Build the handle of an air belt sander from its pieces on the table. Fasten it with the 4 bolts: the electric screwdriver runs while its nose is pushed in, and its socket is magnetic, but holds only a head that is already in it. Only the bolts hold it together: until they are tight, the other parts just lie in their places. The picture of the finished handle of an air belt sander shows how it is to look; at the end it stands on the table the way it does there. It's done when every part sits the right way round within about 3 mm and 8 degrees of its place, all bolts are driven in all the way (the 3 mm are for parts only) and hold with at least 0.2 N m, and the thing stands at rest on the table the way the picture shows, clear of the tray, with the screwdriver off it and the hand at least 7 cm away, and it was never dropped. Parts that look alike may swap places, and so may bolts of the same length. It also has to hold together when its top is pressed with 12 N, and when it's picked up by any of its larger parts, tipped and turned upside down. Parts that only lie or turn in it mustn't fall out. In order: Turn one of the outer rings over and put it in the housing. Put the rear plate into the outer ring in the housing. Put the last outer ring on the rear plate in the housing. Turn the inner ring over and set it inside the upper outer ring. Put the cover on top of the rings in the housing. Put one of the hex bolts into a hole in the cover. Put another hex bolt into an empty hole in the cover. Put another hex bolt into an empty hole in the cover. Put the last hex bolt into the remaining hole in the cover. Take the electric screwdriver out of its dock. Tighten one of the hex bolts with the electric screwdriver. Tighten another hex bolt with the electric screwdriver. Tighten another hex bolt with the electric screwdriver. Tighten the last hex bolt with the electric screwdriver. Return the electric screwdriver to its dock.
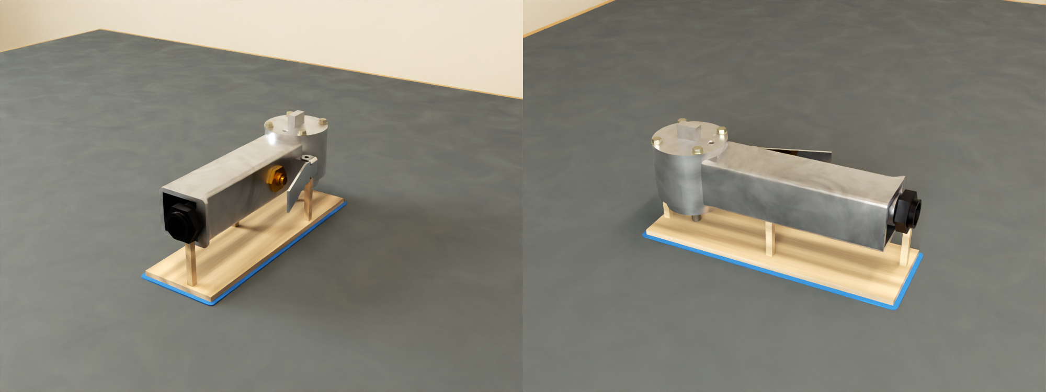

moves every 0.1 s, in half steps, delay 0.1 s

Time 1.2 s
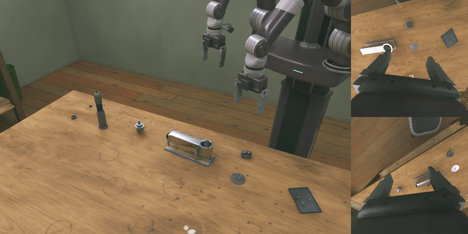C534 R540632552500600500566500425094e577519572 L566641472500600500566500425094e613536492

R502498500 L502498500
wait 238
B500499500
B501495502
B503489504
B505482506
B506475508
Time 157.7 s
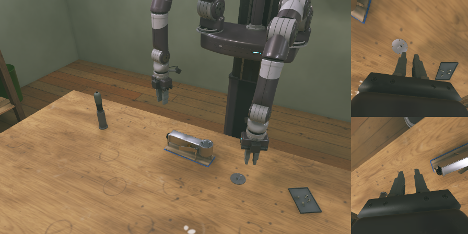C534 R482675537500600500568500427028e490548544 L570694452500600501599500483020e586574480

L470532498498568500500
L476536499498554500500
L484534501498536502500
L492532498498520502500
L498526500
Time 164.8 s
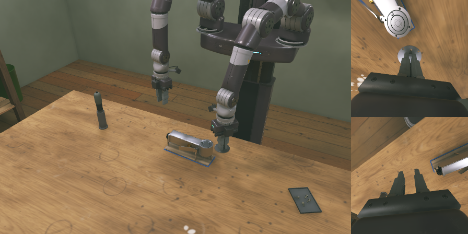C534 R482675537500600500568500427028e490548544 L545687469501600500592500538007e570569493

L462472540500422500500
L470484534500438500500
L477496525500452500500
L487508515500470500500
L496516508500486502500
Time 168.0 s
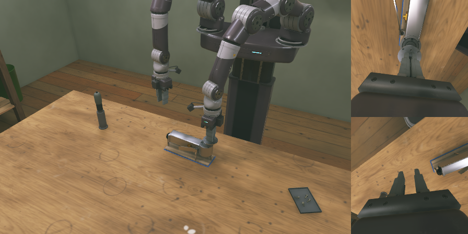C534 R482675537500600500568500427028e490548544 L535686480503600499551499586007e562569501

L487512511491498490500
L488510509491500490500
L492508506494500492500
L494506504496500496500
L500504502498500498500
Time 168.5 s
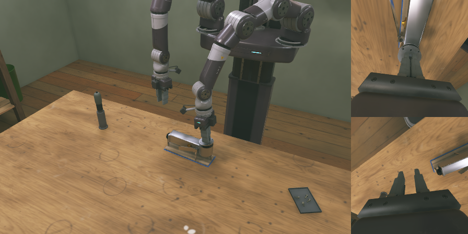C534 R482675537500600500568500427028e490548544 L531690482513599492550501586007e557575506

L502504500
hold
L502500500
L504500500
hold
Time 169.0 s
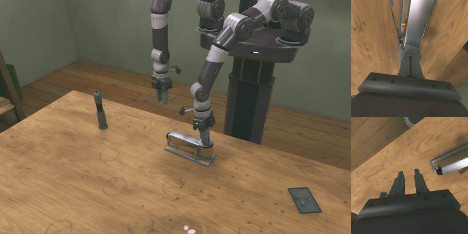C534 R482675537500600500568500427028e490548544 L531691482514599491550501586007e557577507

L506500500
L508500500
hold
L506500502500500502500
L504502500504500508500
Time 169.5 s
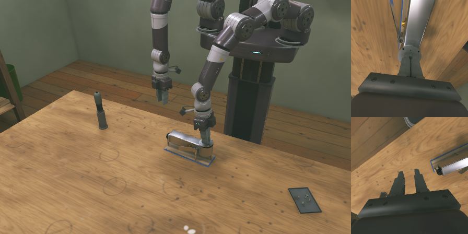C534 R482675537500600500568500427028e490548544 L531691482513599491550501586007e557577507

L502504500509500514500
L502504500511500517500
L502504500509500516500
L502504500505500510500
hold
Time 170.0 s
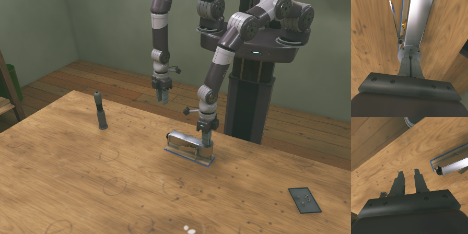C534 R482675537500600500568500427028e490548544 L531692482502600498550501586007e560575503

hold
hold
hold
L502500500
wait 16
L502500502500500500514
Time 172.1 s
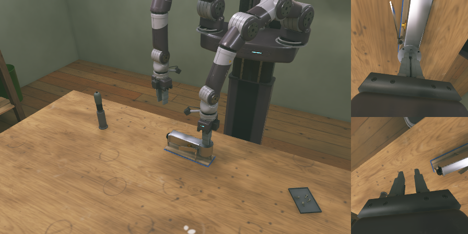C534 R482675537500600500568500427028e490548544 L531693482500600499550501586007e560575502

L502500502500500500509
L502498500
hold
hold
L502494500
L502490500
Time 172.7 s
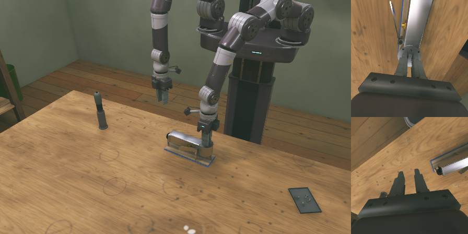C534 R482675537500600500568500427028e490548544 L531693482500600499550501586016e560575502

L502482502
L502474502
L502470502
L502468500
L502474500
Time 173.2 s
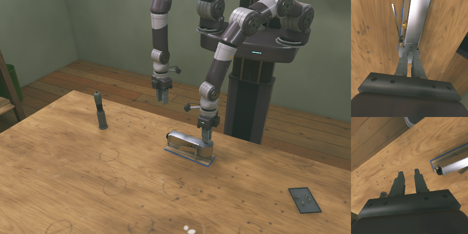C534 R482675537500600500568500427028e490548544 L531687482500600499550501586016e561570503

L502484500
L502490500
hold
hold
hold
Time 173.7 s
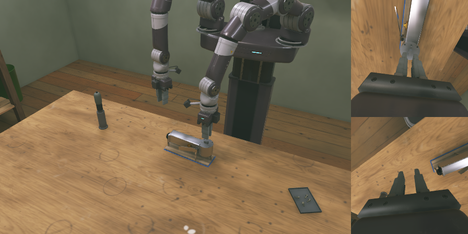C534 R482675537500600500568500427028e490548544 L531684481500600499550501586016e561567503

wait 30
L506500498500502500511
L512500493500512500500
L519500487498526502500
L533504476496544502500
L544508468496560502500
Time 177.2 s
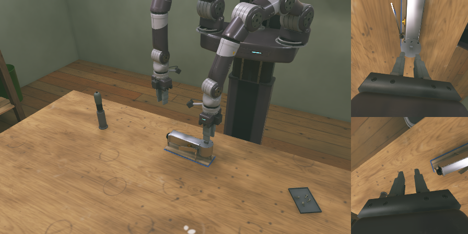C534 R482675537500600500568500427028e490548544 L533684480500600499559501581027e562567502

L550508459496572502500
L558510455494580502500
L560510453492582500500
L562510455490582499500
L564510457490582497500
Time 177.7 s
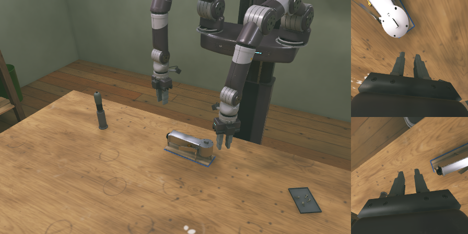C534 R482675537500600500568500427028e490548544 L548687467495600495598505517027e571567493

L562510457490582497500
L560510457490582495500
L560510457488582493500
L558510457487582491500
L560510457487582491500
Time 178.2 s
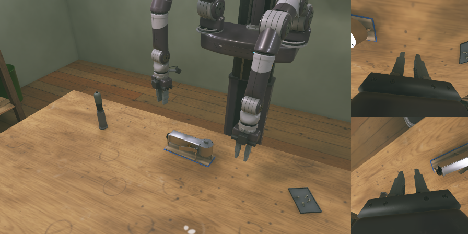C534 R482675537500600500568500427028e490548544 L564691455494599489581499442027e582569484

L562510455487582489500
L560508453487580487500
L562510453487582487500
L562510453487582485500
L559512451487582483500
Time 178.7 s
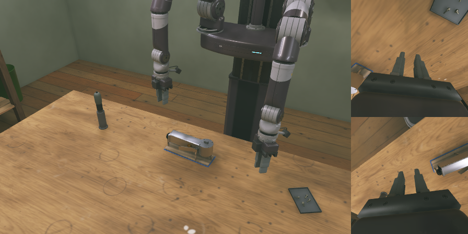C534 R482675537500600500568500427028e490548544 L581694443494598482515484403027e592571475

L561512449487582481500
L561510449489582479500
L561508447489584479500
L561510451489582477500
L562510453489582475500
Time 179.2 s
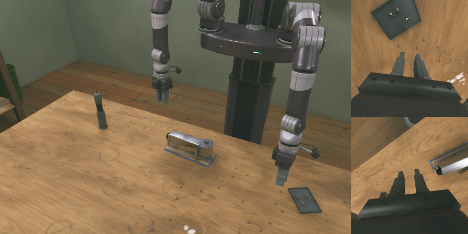C534 R482675537500600500568500427028e490548544 L598698430495597476438479425027e605576468

L561508451489584473500
L556508455491578474500
L544512464493560478500
L534516468495548482500
L525520475495538486500
